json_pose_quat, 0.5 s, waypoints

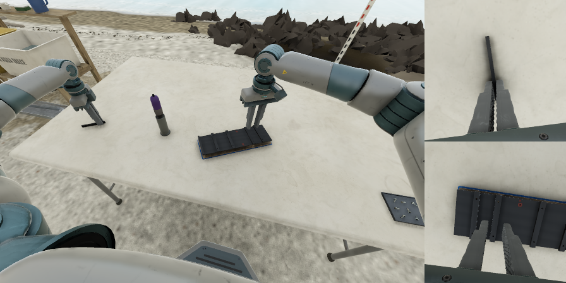R 639 -23 853, 0 0 -100, -48 88 0, 25. L 562 697 775, -1 0 -100, 86 51 -1, 5. Base. Head 14 50. Camera 130 21 1325, 62 15 -77, 24 -97 0
{"right": {"position": [0.639, -0.023, 0.853], "rotation": [0.000, 0.248, -0.969, 0.000], "gripper": 0.025}, "left": {"position": [0.562, 0.697, 0.775], "rotation": [0.003, -0.493, -0.870, 0.001], "gripper": 0.005}, "base": [0.000, 0.000, 0.000], "head": [0.245, 0.873]}

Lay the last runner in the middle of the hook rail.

{"left": {"position": [0.560, 0.684, 0.825], "rotation": [0.000, -0.509, -0.861, 0.005], "gripper": 0.000}, "head": [0.242, 0.874]}
